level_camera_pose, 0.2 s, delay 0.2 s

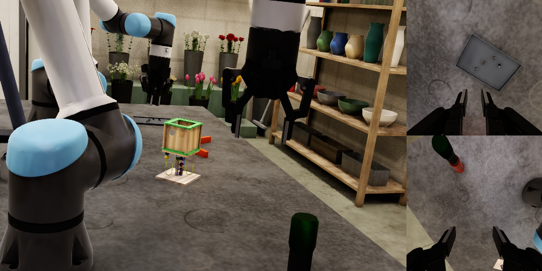R 107 173 719, 0 100 1, -99 0 13, 65. L -143 340 1703, -6 99 -9, 78 10 61, 25. Camera 439, 3 26 97, 100 -10 0
R527543430500600501401500513065 L464585676494599491578510561025

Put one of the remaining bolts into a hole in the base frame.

R533543406500600500407500538060 L460593687495599509593501537025
